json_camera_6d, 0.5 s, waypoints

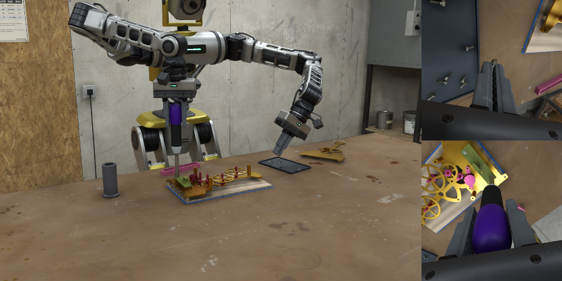R -96 -49 1206, 1 96 27, -100 0 3, 35. L 216 35 1407, -50 86 2, -76 -43 -49, 2. Base. Camera 450, -1 -97 -25
{"right": {"position": [-0.096, -0.049, 1.206], "rotation": [-0.033, 0.267, -0.963, -0.999, -0.002, 0.034], "gripper": 0.035}, "left": {"position": [0.216, 0.035, 1.407], "rotation": [0.412, 0.259, -0.873, -0.760, -0.430, -0.487], "gripper": 0.002}, "base": [0.000, 0.000, 0.000]}

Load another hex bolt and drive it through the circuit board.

{"right": {"position": [-0.097, -0.045, 1.207], "rotation": [-0.033, 0.265, -0.964, -0.999, -0.006, 0.033], "gripper": 0.025}, "left": {"position": [0.191, 0.024, 1.398], "rotation": [-0.054, -0.213, -0.976, -0.676, -0.711, 0.193], "gripper": 0.004}, "base": [0.000, 0.000, 0.000]}
